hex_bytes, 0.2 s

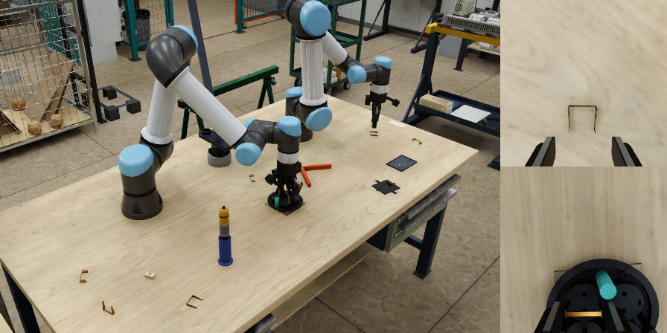R 129 1003 1454, -1 100 0, -65 -1 76, 40. L 573 997 2042, -1 100 0, -19 0 -98, 53. Camera 1067, 0 52 85, 100 0 0

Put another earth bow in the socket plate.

8018037B680080080086C800800800800800800611
